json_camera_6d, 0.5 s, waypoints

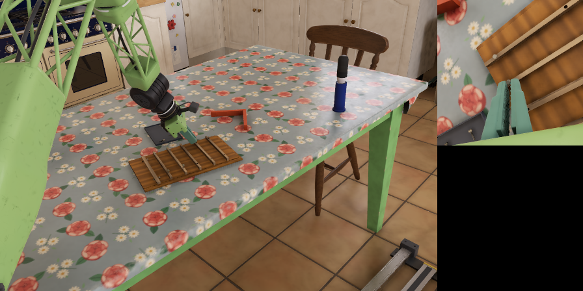R -77 -12 1259, 50 62 61, 15 63 -76, 6. Base. Camera 633, -7 -86 -50
{"arm": {"position": [-0.077, -0.012, 1.259], "rotation": [0.855, -0.467, -0.224, 0.145, 0.631, -0.762], "gripper": 0.006}, "base": [0.000, 0.000, 0.000]}

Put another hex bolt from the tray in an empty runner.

{"arm": {"position": [-0.078, -0.009, 1.261], "rotation": [0.855, -0.467, -0.224, 0.145, 0.631, -0.762], "gripper": 0.000}, "base": [0.000, 0.000, 0.000]}
